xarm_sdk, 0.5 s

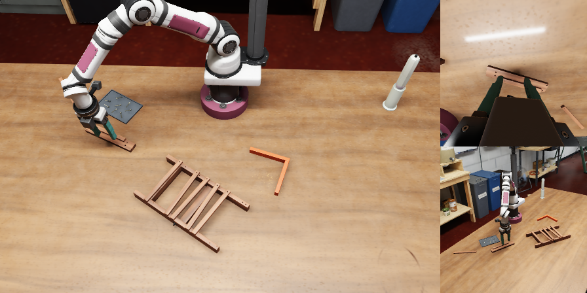R 208 -373 68, -7 5 -100, -22 -98 -4, 46. Camera 903 62 1084, -55 -5 -84, -6 100 -3
arm.set_servo_cartesian([207.9, -372.6, 68.4, -178.0, 4.8, -12.3])
arm.set_gripper_position(493)

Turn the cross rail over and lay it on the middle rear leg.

arm.set_servo_cartesian([179.0, -408.1, 69.7, -177.6, 1.4, 24.9])
